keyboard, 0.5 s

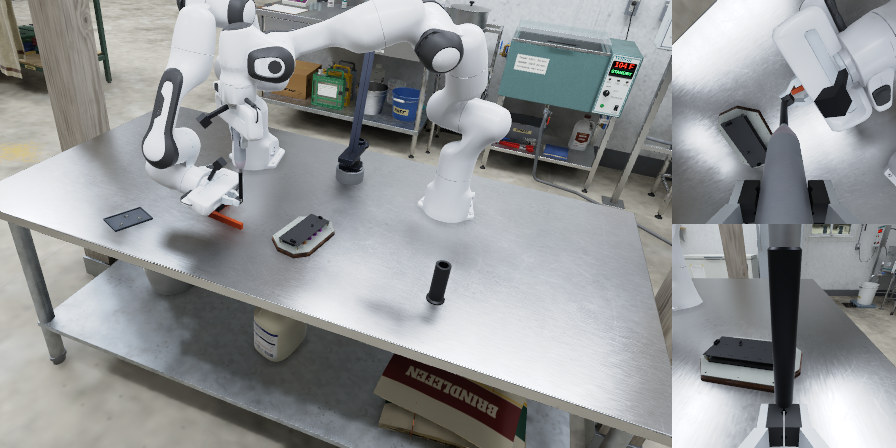R -216 734 1229, 92 14 -35, -36 0 -93, 1. L -206 548 1225, 0 100 0, -56 0 83, 32. Camera 842, 5 54 84, 100 -8 0

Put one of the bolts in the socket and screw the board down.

R> z11 L> x32
